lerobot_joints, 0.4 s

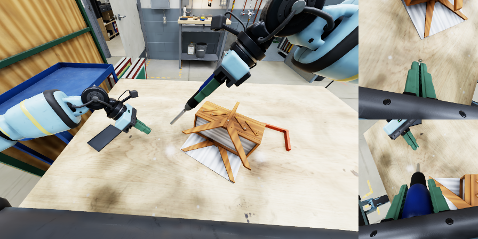R joints 125 36 -76 104 -67 74 0, 472 -43 347, 0 57 -82, 94 -29 -20, 34. L joints 97 55 -75 108 -75 62 -22, 486 153 149, 0 -63 -78, -92 -30 24, 2. Torso joints 402. Base. Head 3 48. Camera 194 4 545, 67 4 -74, 5 -100 0
{"right_j1.pos": 125.4, "right_j2.pos": 36.2, "right_j3.pos": -75.5, "right_j4.pos": 103.8, "right_j5.pos": -66.6, "right_j6.pos": 74.1, "right_j7.pos": 0.4, "right_grip.pos": 31, "left_j1.pos": 97.3, "left_j2.pos": 54.5, "left_j3.pos": -75.5, "left_j4.pos": 107.7, "left_j5.pos": -75.5, "left_j6.pos": 62.2, "left_j7.pos": -21.9, "left_grip.pos": 2, "t1.pos": 402.2, "forward.pos": 0.0, "left.pos": 0.0, "turn_left.pos": 0.0, "pan.pos": 3.1, "tilt.pos": 47.8}

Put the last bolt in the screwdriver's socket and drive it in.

{"right_j1.pos": 125.9, "right_j2.pos": 36.5, "right_j3.pos": -76.3, "right_j4.pos": 103.6, "right_j5.pos": -65.9, "right_j6.pos": 73.3, "right_j7.pos": -0.1, "right_grip.pos": 22, "left_j1.pos": 95.0, "left_j2.pos": 51.2, "left_j3.pos": -71.7, "left_j4.pos": 110.8, "left_j5.pos": -74.6, "left_j6.pos": 57.5, "left_j7.pos": -36.9, "left_grip.pos": 0, "t1.pos": 402.9, "forward.pos": 0.0, "left.pos": -0.1, "turn_left.pos": 0.0, "pan.pos": 3.1, "tilt.pos": 47.8}
